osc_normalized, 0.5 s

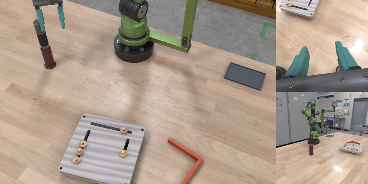R 263 -177 249, 48 40 -78, 64 -77 -1, 57. Camera 917 466 957, -57 -28 -77, -44 90 1

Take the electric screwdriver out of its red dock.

[-0.344, -0.376, -0.002, 0.208, -0.348, -0.383, -0.21]
